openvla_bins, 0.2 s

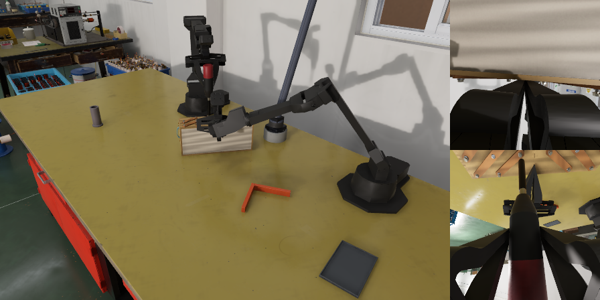R -60 -246 1181, 14 95 -27, 98 -10 16, 36. L -32 -109 1239, -7 -21 98, -100 3 -6, 0. Camera 664, 1 -86 -50

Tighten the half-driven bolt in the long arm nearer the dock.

128 128 128 128 128 128 100 128 128 128 128 128 128 0
